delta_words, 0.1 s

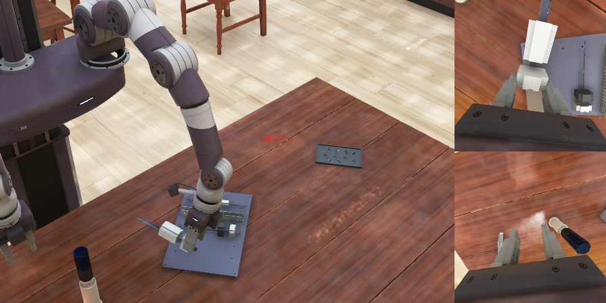R -452 983 844, -1 99 12, 78 -7 62, 41. L -79 1124 999, -26 96 -8, 41 19 89, 46. Base. Camera 1218, 0 64 77, 100 -1 0

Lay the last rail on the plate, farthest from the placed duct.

R left 5 up 12 near 15 tipnear 6 L right 41 down 1 away 7 tipaway 3 ccw 6 tipright 6 close 8 B500500500
